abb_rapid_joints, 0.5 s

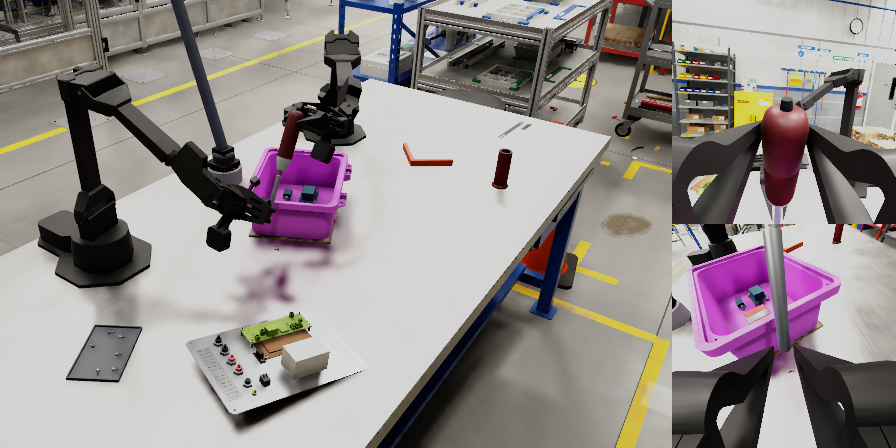R joints 14 0 127 66 61 68, 347 -234 129, -2 82 -58, 100 -3 -7, 18. L joints 53 36 65 114 47 66, 356 -142 312, -9 -98 16, -100 9 1, 35. Camera 1162 -1195 852, -47 72 -52, 83 56 3
T_ROB_R: MoveAbsJ [13.6,0.0,127.3,66.1,60.7,67.9], vmax, fine, tool0;
T_ROB_R: g_MoveTo 17.7;
T_ROB_L: MoveAbsJ [52.6,35.9,65.0,113.6,47.1,65.9], vmax, fine, tool0;
T_ROB_L: g_MoveTo 35.0;

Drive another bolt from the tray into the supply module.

T_ROB_R: MoveAbsJ [10.7,-1.3,126.6,63.5,63.6,69.1], vmax, fine, tool0;
T_ROB_R: g_MoveTo 17.6;
T_ROB_L: MoveAbsJ [52.6,35.9,65.2,113.8,47.1,65.6], vmax, fine, tool0;
T_ROB_L: g_MoveTo 24.9;
